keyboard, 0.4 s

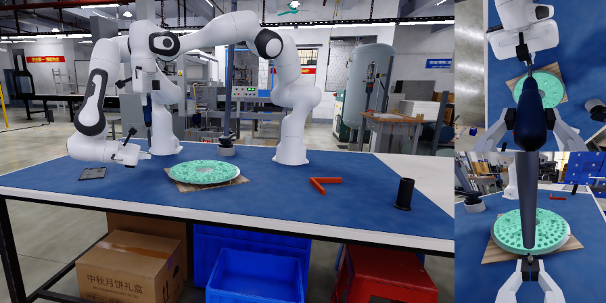R -317 276 1009, 95 17 25, 26 0 -97, 2. L -310 63 1014, 1 100 -1, -3 1 100, 36. Camera 380, 0 24 97, 100 -1 0

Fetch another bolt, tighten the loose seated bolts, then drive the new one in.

R> x2 L> d1 f3 x9
